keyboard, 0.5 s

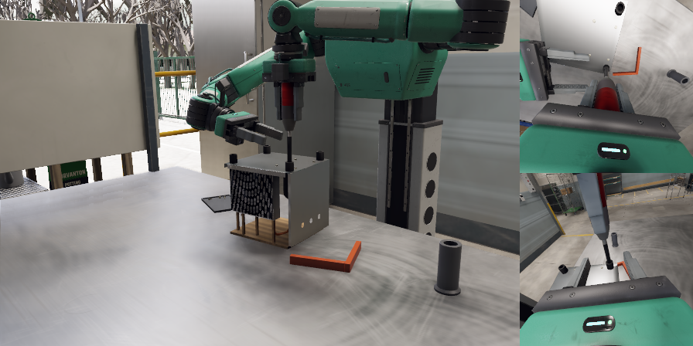R 18 177 1076, 81 24 -53, -55 0 -84, 64. L 63 122 1047, 0 100 0, 82 0 -58, 34. Camera 438, -1 24 97, 100 3 0

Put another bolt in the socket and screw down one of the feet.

R> a1 f2 L> a1 f3 x10
